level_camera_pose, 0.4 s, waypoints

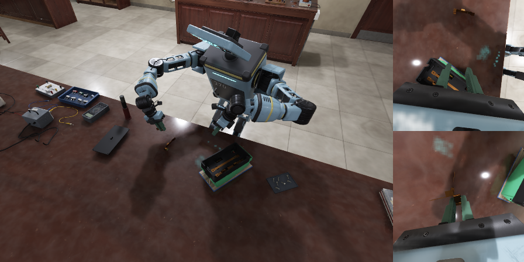R -196 874 864, 40 91 -8, 87 -40 -29, 14. L 115 759 736, -38 92 9, 51 13 85, 34. Base. Camera 1009, 1 72 70, 100 -1 0
R451718466540591492587460471014 L529690434462592509551513585034 B500500500

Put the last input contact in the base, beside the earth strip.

R465712466559580488556449435010 L525683446450586511538510592034
